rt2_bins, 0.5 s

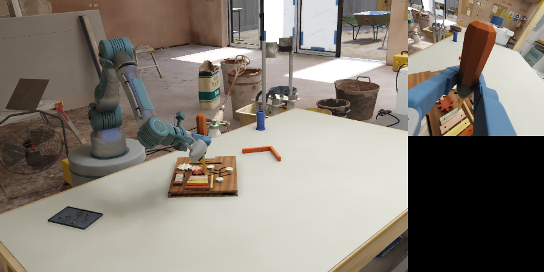R 594 80 176, -4 93 -37, 100 5 0, 33. Base. Camera 1688 -878 713, -71 62 -34, 67 74 -5

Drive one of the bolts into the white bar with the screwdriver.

0 128 128 128 128 128 128 200 128 128 128
